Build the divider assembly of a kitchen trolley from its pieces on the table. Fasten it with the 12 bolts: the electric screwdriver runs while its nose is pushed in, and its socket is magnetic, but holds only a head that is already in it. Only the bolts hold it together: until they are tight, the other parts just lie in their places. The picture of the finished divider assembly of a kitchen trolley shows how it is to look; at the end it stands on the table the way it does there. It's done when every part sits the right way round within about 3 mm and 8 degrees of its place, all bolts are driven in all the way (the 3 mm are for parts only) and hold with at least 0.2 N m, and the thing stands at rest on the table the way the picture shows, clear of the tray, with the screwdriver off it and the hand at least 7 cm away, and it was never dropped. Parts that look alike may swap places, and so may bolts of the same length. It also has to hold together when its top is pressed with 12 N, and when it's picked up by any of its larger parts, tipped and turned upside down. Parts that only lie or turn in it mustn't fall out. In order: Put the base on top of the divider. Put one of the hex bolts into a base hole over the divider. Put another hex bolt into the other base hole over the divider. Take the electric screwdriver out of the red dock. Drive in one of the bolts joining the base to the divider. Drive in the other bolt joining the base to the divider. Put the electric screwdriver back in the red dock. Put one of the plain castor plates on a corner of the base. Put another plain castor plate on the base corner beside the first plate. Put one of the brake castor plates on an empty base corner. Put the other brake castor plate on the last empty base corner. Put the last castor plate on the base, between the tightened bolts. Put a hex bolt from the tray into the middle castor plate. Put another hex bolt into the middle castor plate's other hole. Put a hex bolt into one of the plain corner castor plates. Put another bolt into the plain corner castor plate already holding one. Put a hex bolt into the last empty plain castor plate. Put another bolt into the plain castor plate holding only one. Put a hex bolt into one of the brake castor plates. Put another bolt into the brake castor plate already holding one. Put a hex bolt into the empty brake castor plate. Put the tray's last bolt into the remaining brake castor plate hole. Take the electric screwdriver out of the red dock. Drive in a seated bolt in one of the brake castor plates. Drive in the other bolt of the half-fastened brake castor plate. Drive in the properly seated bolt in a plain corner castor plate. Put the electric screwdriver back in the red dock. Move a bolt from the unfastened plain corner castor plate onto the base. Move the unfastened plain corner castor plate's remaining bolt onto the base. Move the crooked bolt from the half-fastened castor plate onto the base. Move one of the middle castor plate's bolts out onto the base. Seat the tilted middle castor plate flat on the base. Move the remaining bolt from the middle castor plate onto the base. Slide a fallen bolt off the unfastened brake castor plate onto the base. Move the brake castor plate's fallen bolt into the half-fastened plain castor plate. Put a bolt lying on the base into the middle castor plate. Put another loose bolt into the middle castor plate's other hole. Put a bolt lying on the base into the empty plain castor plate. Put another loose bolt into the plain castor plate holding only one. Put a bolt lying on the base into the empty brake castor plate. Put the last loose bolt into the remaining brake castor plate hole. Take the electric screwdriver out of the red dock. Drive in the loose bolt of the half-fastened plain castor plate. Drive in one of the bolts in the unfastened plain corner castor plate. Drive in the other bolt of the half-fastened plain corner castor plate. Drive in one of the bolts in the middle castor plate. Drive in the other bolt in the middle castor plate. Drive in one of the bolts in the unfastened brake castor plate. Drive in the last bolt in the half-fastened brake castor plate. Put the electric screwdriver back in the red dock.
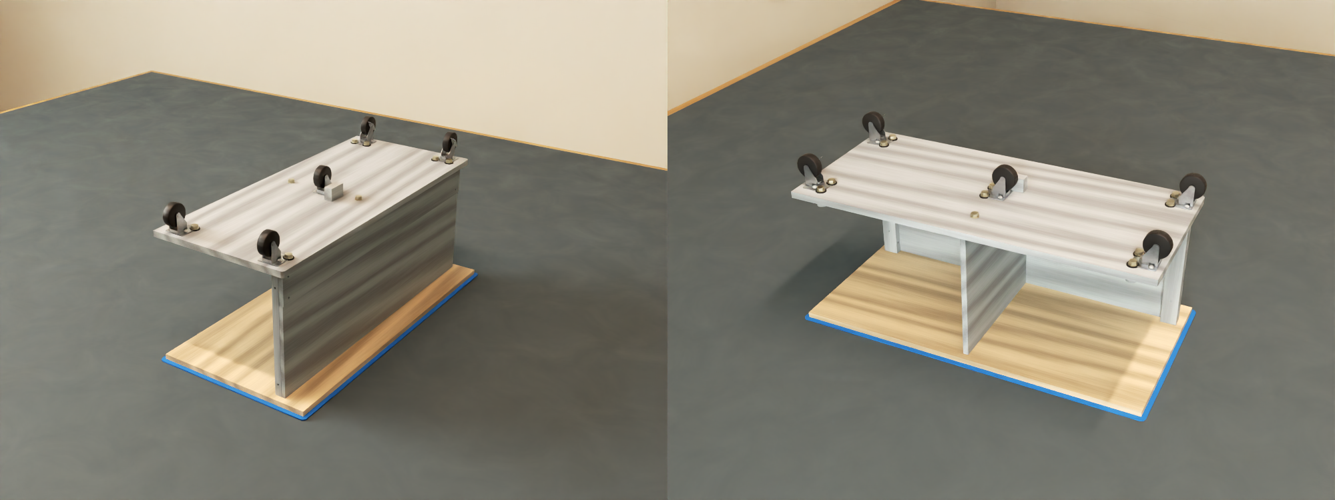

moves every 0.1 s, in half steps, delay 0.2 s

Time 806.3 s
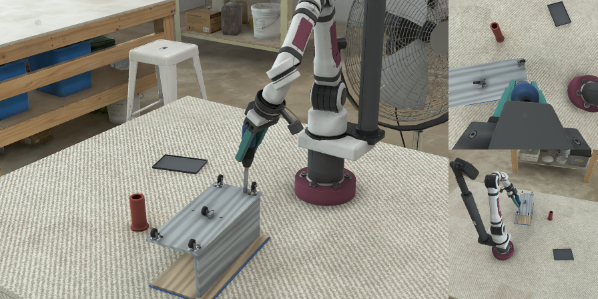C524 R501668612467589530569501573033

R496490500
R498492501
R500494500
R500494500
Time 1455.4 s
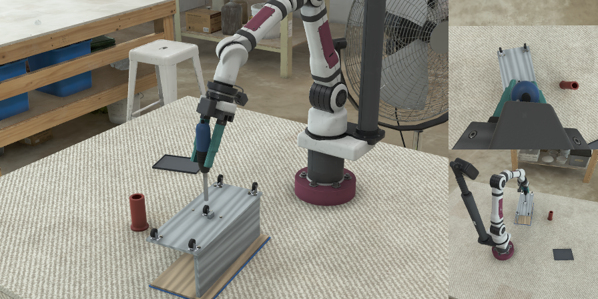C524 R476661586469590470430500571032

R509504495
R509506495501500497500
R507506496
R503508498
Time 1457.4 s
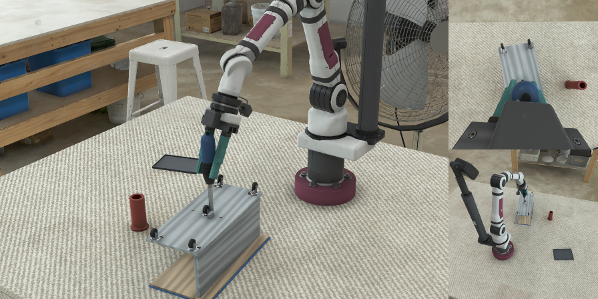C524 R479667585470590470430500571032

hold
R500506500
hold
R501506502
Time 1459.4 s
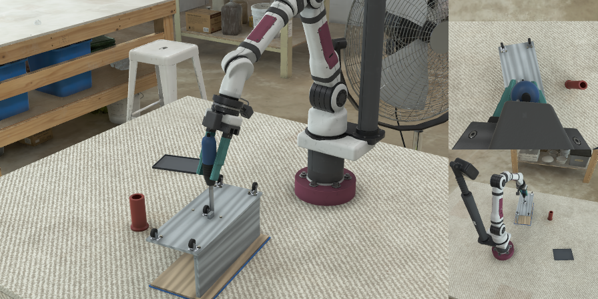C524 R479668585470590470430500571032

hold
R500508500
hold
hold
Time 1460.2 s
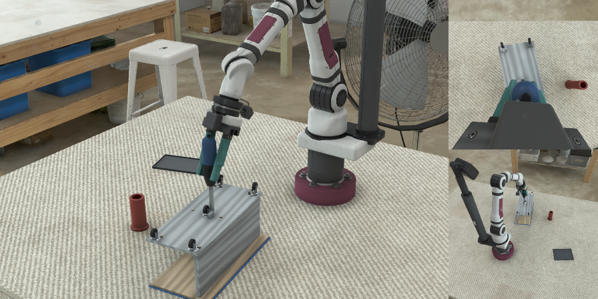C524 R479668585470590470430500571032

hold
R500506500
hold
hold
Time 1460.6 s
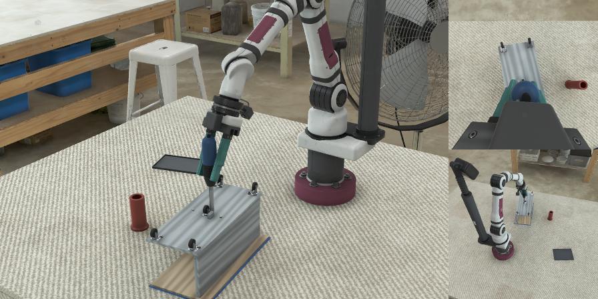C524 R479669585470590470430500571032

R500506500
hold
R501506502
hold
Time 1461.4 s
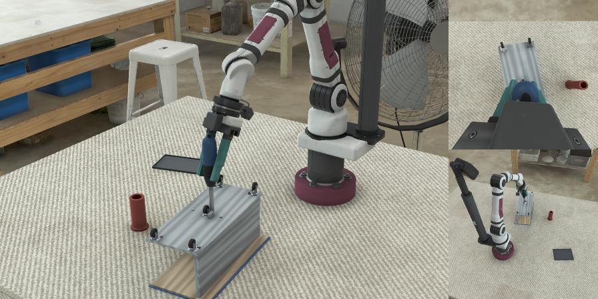C524 R479669585469590470430500571032

hold
R500506500
hold
hold
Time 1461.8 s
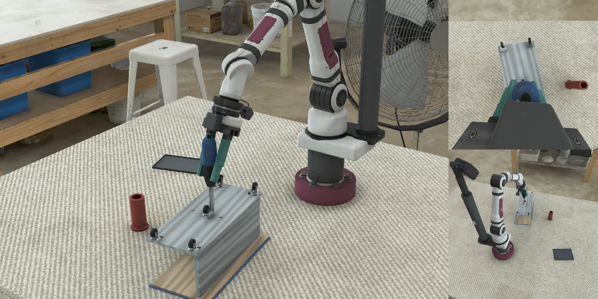C524 R479669585470590470430500571032

hold
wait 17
R500500500
R500494500
R498486501
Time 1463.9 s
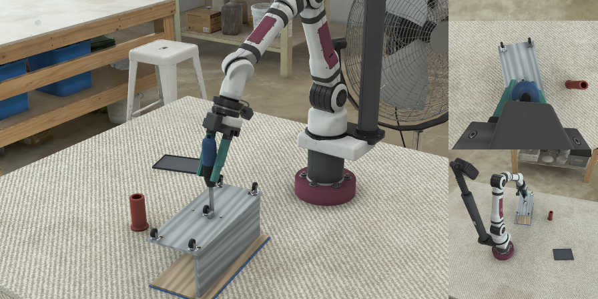C524 R479669585470590470430500571032

R497474502
R493466504
R490468506
R488474507
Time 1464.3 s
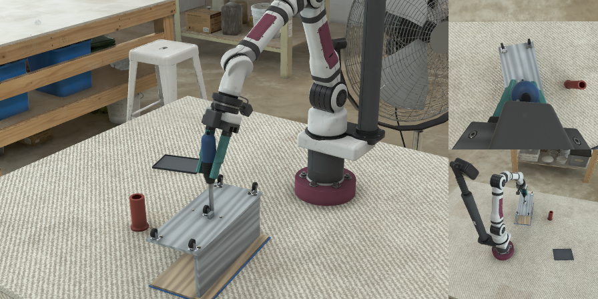C524 R479666585470591470430500571032

R488484507
R492492507
hold
R498498501
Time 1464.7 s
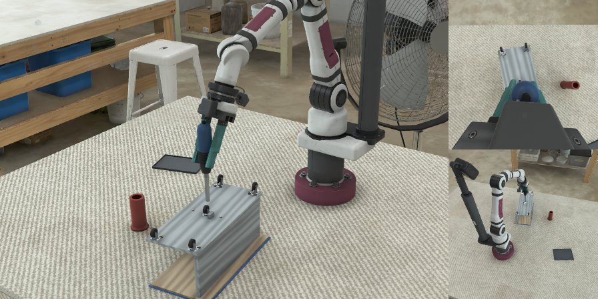C524 R477661586470591470430500571032

hold
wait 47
R501500497
R500504496504502502500
R500506496506500503500
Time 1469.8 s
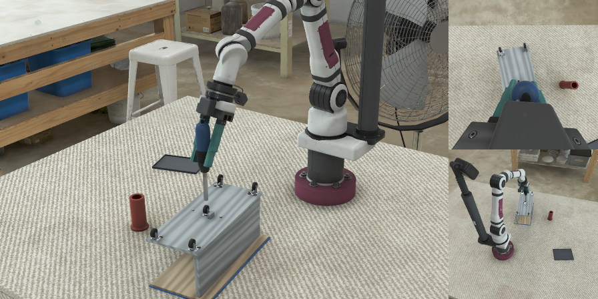C524 R476661587470590470430500571032

R501506495505500501500
R501508495504500500500
R500510496504500500500
R501510497503500501500
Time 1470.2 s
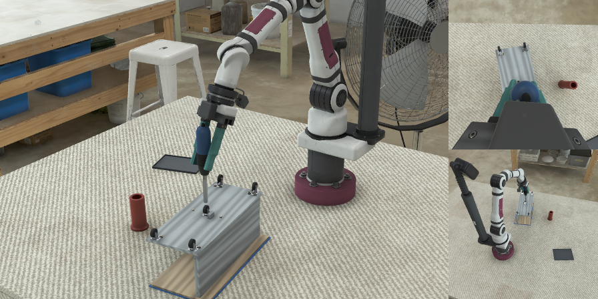C524 R476662585468591474430496571032

R501508497503500501500
R502508499503500501500
R502510499503500501500
R502510499503500501500
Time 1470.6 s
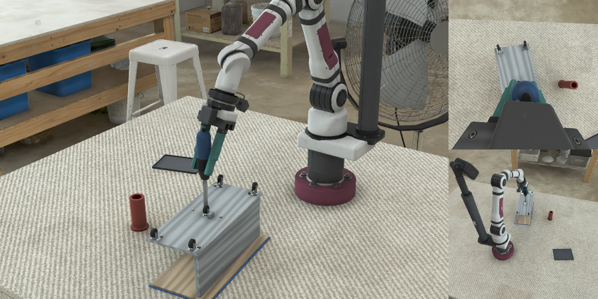C524 R476665585468592476430494571032

R501508497503500501500
R501504497
R500504500
hold
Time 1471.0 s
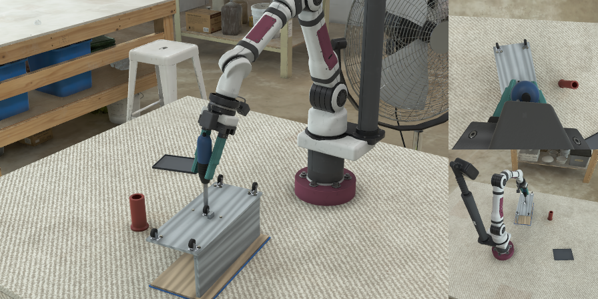C524 R476667584467592478430492571032

R500506500
R500508500
hold
R501506502
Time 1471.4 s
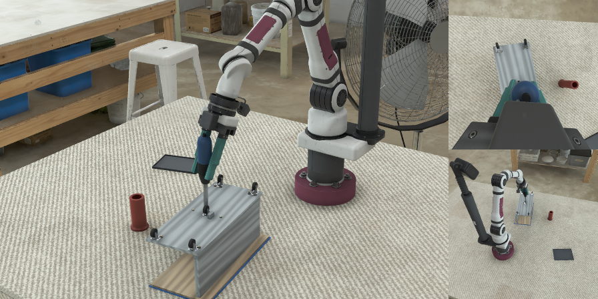C524 R476667584467592478430492571032

hold
R498506501
hold
hold
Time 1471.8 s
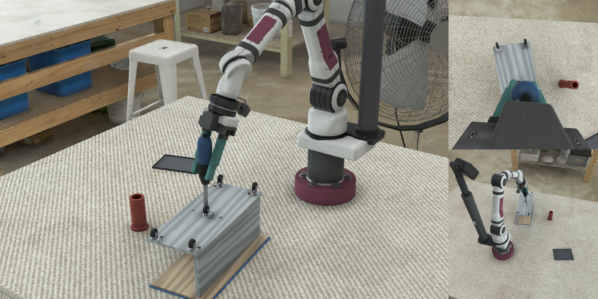C524 R476667584467592478430492571032

R503506501
R503508501
R501508502499500498500
R500506504498500497500
R500506504496500498500
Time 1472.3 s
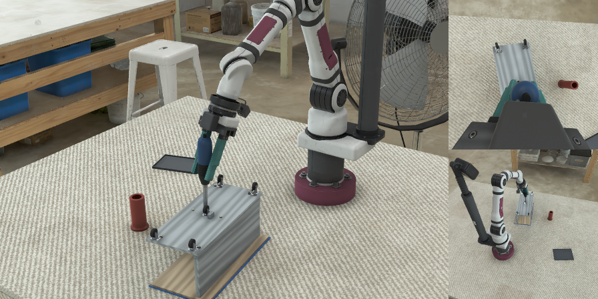C524 R476668584466591478430492571032

R500506504496500498500
R500506504496500498500
R500506504496502498500
R500506504
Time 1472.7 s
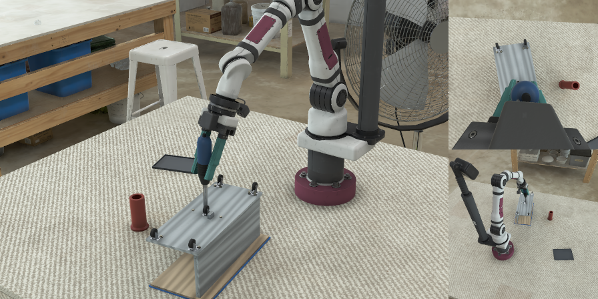C524 R476668585467591475430494571032

R502508503498500497500
R502508503496500498500
R502508503
R502508503498500497500
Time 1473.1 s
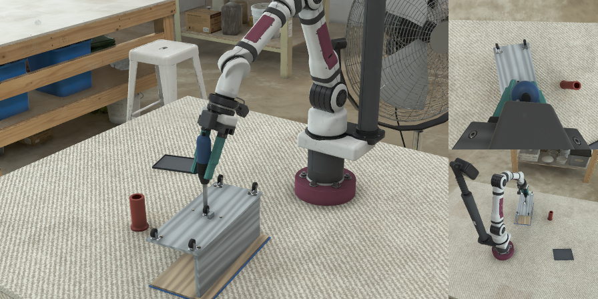C524 R476668586468591473430496571032

R499506503
hold
hold
hold
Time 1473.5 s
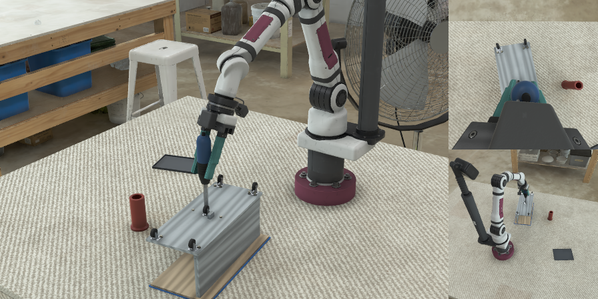C524 R476668586469591471430499571032

hold
hold
hold
R498508501
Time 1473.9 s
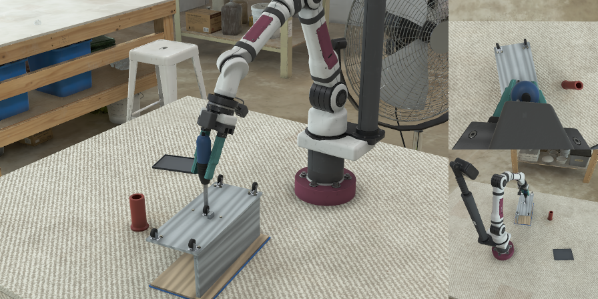C524 R476668586469591471430499571032

hold
R499506503498500501500
hold
R500506500
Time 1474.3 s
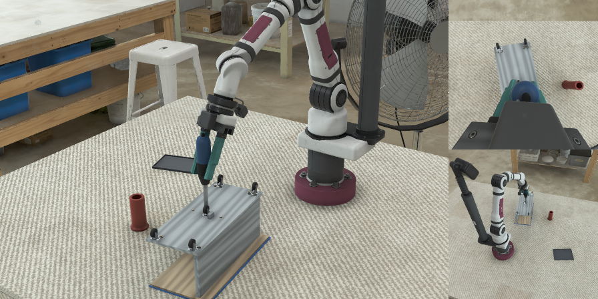C524 R476668586469591471430499571032

hold
hold
hold
hold
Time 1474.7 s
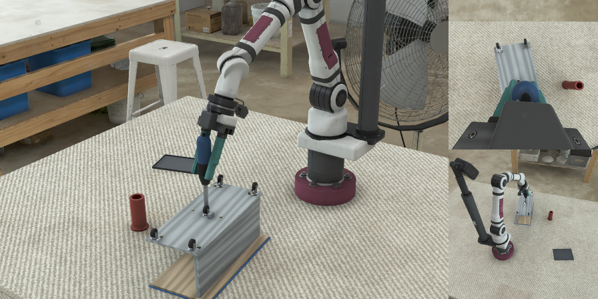C524 R476668586469590471430499571032

hold
hold
R498506501
hold
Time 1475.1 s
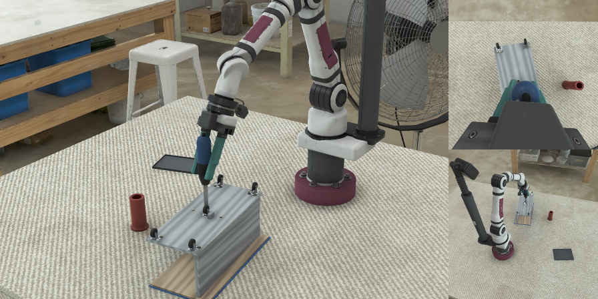C524 R476668586469590471430499571032

hold
R500506500500500500500
hold
hold
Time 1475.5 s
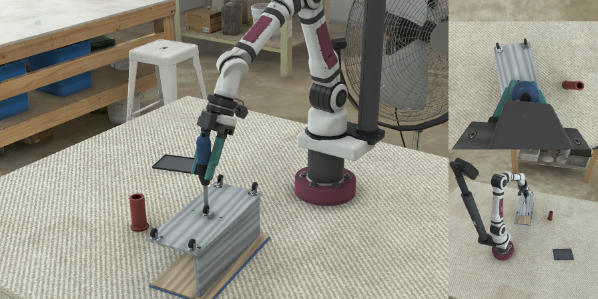C524 R476669586469590470430499571032

R498506501
hold
R500506500
R500506500
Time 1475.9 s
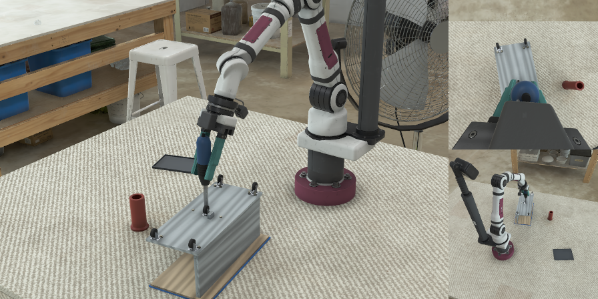C524 R476669586469590470430499571032

hold
R498506501
hold
hold
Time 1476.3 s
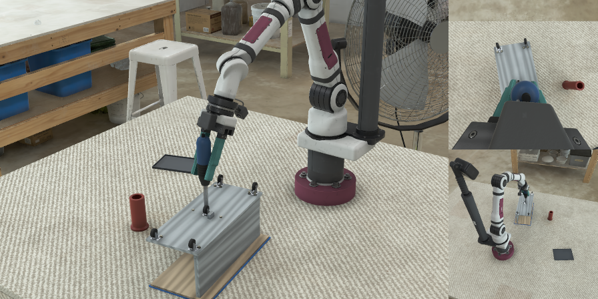C524 R476669586469590470430499571032

hold
R500506500500502500500
hold
hold
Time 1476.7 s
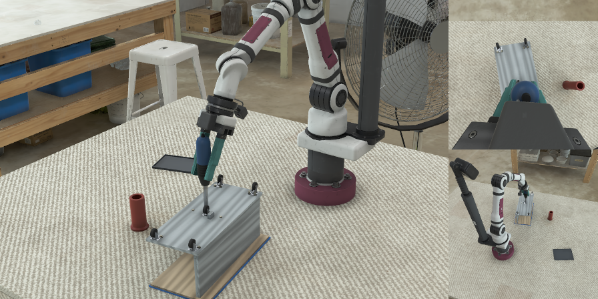C524 R476669586470590470430500571032

hold
hold
hold
hold
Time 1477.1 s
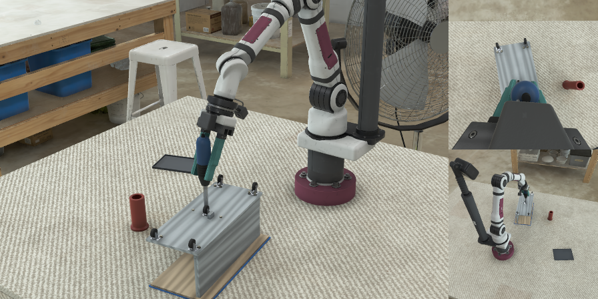C524 R476669586469590470430500571032

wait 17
R500502500
R500496500
R500490500
R501480502500502500500
R502466503500504500500
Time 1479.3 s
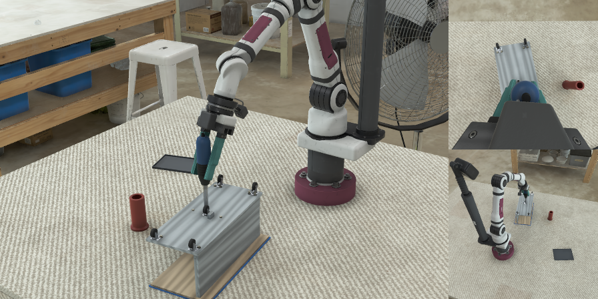C524 R476668586469590470430500571032

R506462506500512500500
R511466512500520500500
R517474518500532500500
R523482524502540499500
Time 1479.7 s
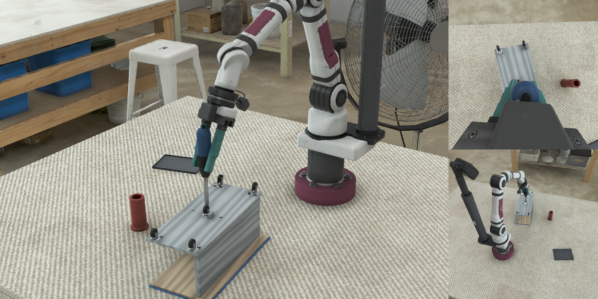C524 R477663587468590472433500574032

R526488529502548499500
R527490531499554498500
R532492532499558498500
R536494535502562499500
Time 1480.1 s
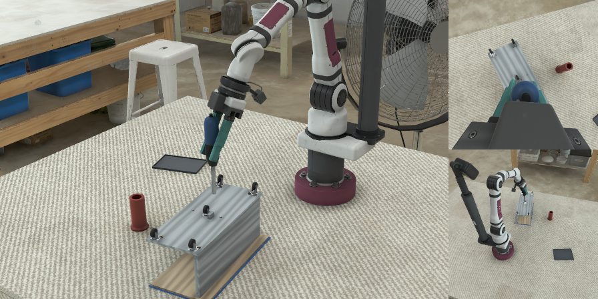C524 R481659592462590482456499590032

R536496535502564499500
R537498536500564500500
R540498537500566500500
R542500536502566499500
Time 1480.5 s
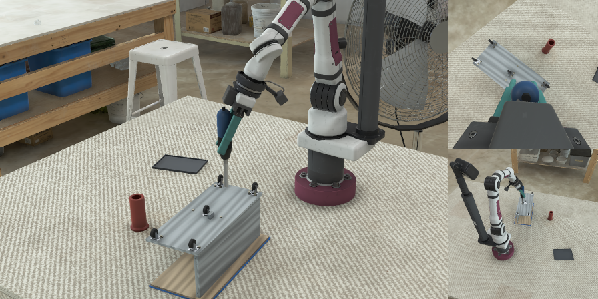C524 R488657600458591499499500600032

R540504533502564499500
R539506531502560499500
R533508525502548499500
R526512517502536499500
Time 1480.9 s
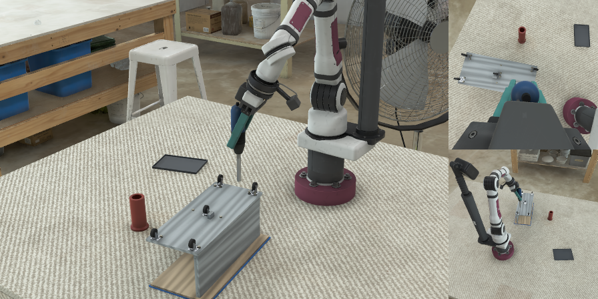C524 R496657608461590519545501589032

R516512512500522500500
R507510505499510498500
hold
hold
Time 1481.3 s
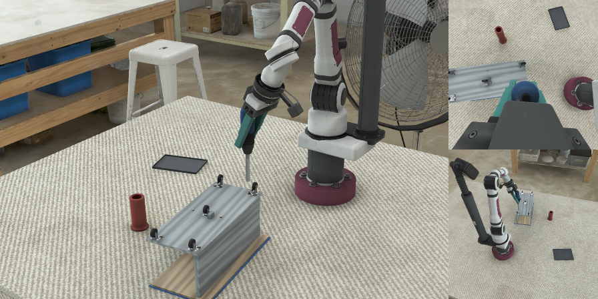C524 R501660612468590529567501574032

hold
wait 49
R500502500
R502504499503500501500
R502506499
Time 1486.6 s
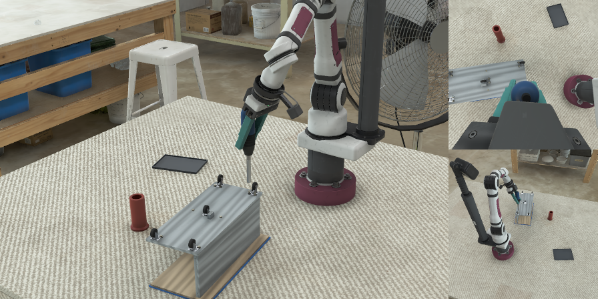C524 R502661612469591529568500573032

R501508497
R501510497
R502510499
R500510500
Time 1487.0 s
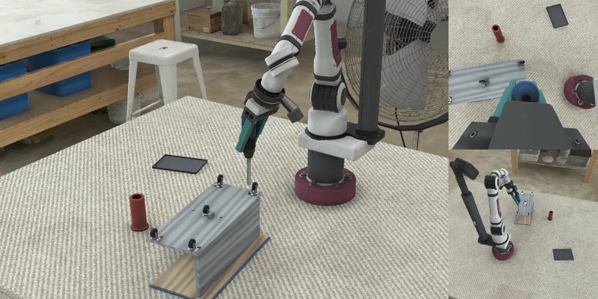C524 R502662612469590530568500573032

R500510500502500499500
R500508500
R499508498
R499506498
